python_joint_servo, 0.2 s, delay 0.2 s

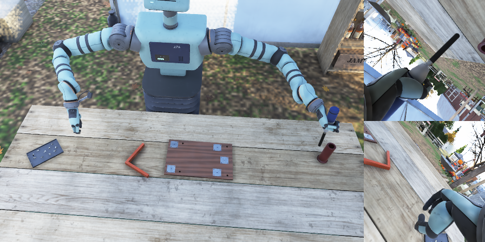R joints 6 78 -1 119 80 -67 44, 451 -380 880, 0 0 -100, 99 16 0, 4, tips 15 27 90, 15 52 92, 6 37 62. L joints -12 70 28 95 14 -34 -15, 457 729 1024, 32 94 -6, -94 33 6, 0, tips 30 -52 87, 17 -31 63, 5 -29 61. Torso joints 209. Base. Camera 1201 153 1905, -63 -5 -77, -8 100 0
right.servo_j([0.103, 1.361, -0.019, 2.085, 1.399, -1.175, 0.771])
right.gripper.move(0.004)
right.move_thumb(0.015, 0.027, 0.090)
right.move_index(0.015, 0.052, 0.092)
right.move_middle(0.006, 0.037, 0.062)
left.servo_j([-0.214, 1.219, 0.483, 1.665, 0.252, -0.591, -0.269])
left.gripper.move(0.000)
left.move_thumb(0.030, -0.052, 0.087)
left.move_index(0.017, -0.031, 0.063)
left.move_middle(0.005, -0.029, 0.061)
torso.move(0.209)
base.move(0.000, 0.000, 0.000)

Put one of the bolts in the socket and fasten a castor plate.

right.servo_j([0.102, 1.361, -0.018, 2.084, 1.401, -1.173, 0.770])
left.servo_j([-0.218, 1.225, 0.485, 1.666, 0.262, -0.594, -0.267])
left.move_thumb(0.028, -0.063, 0.080)
left.move_index(0.017, -0.037, 0.042)
left.move_middle(0.005, -0.036, 0.040)
base.move(0.001, -0.106, 0.004)
